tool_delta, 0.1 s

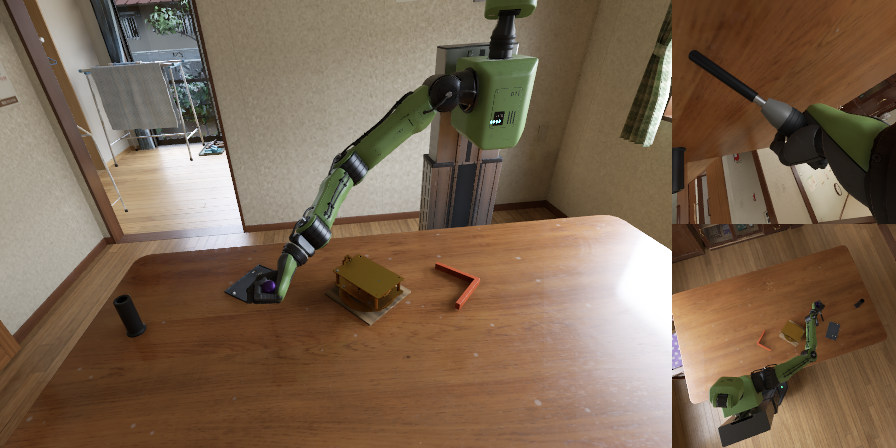R -247 533 609, -95 -1 -31, 21 70 -68, 0, tips 35 63 103, 20 37 69, 5 36 68, -10 32 63. Base. Camera 1440, -3 51 86, 100 6 0

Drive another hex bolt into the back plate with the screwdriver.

R499508493493484495500t499502499i501509487m500511491r499512490 B500500500
